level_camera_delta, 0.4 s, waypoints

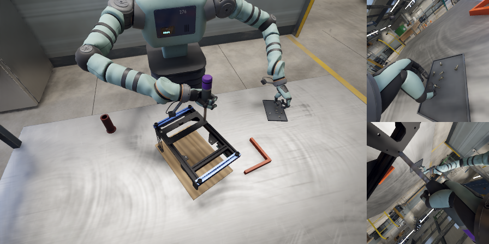R 108 482 468, 82 19 -54, 51 20 84, 0, tips 31 55 86, 16 28 62, 4 27 61. L 481 726 686, -5 98 -18, -58 12 80, 5, tips 15 -27 90, 15 -52 92, 5 -37 62. Base. Camera 744, -3 77 64, 100 4 0

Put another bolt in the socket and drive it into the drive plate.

R500502501500500500500t498507496i502509482m501513486 L499500500500500500499t500500500i500501500m500500500 B500499500
